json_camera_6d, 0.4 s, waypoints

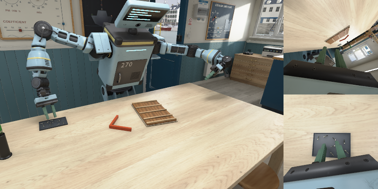R -530 128 1023, 33 94 -5, -73 22 -65, 30. L 504 -128 1348, -78 62 -10, -9 -27 -96, 28. Base. Camera 1321, 3 -93 -37
{"right": {"position": [-0.530, 0.128, 1.023], "rotation": [0.599, -0.247, -0.762, -0.730, 0.223, -0.646], "gripper": 0.030}, "left": {"position": [0.504, -0.128, 1.348], "rotation": [0.621, 0.736, -0.271, -0.093, -0.274, -0.957], "gripper": 0.028}, "base": [0.000, 0.000, 0.000]}

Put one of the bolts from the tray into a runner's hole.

{"right": {"position": [-0.529, 0.138, 1.006], "rotation": [0.660, -0.527, -0.536, -0.433, 0.316, -0.844], "gripper": 0.030}, "left": {"position": [0.504, -0.128, 1.348], "rotation": [0.621, 0.736, -0.271, -0.093, -0.273, -0.957], "gripper": 0.028}, "base": [0.000, 0.000, 0.000]}
